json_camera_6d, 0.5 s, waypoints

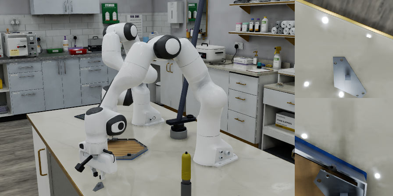R -206 217 1978, 1 97 24, 3 -24 97, 7. L -204 323 1465, 3 97 23, -75 -13 65, 30. Camera 707, -2 -97 -23
{"right": {"position": [-0.206, 0.217, 1.978], "rotation": [-0.999, 0.001, 0.035, 0.034, -0.237, 0.971], "gripper": 0.007}, "left": {"position": [-0.204, 0.323, 1.465], "rotation": [-0.665, 0.187, -0.723, -0.746, -0.131, 0.653], "gripper": 0.030}}

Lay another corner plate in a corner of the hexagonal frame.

{"right": {"position": [-0.208, 0.224, 1.981], "rotation": [-0.999, 0.002, 0.036, 0.034, -0.234, 0.972], "gripper": 0.000}, "left": {"position": [-0.204, 0.323, 1.465], "rotation": [-0.665, 0.187, -0.723, -0.746, -0.131, 0.653], "gripper": 0.030}}
